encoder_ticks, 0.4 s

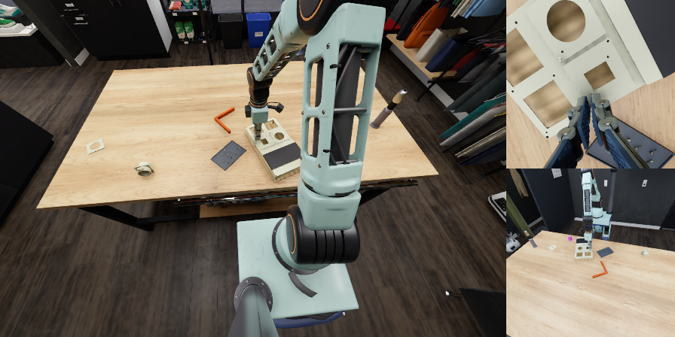R joints 4 35 14 107 -13 39 -75, 505 61 830, 1 0 -100, -100 -6 -1, 5. Torso joints 309. Base. Camera -15 129 1428, 50 -5 -86, -9 -100 0
2095,2448,2211,3265,1901,2489,1190,5,309,0,0,2048

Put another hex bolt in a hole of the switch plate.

2039,2444,2141,3269,1966,2485,1428,0,309,0,0,2048
